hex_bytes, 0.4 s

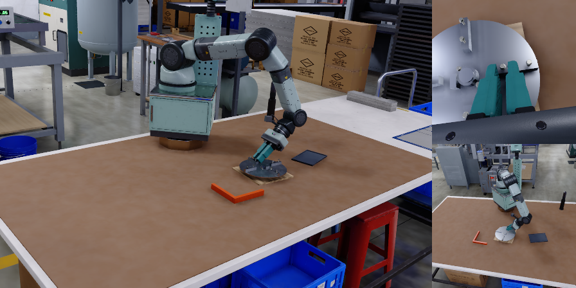R 215 696 1760, -62 67 -41, -56 0 83, 12. Camera 739, 2 35 94, 100 -7 0

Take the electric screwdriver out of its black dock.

91A83366E8737ED791DED
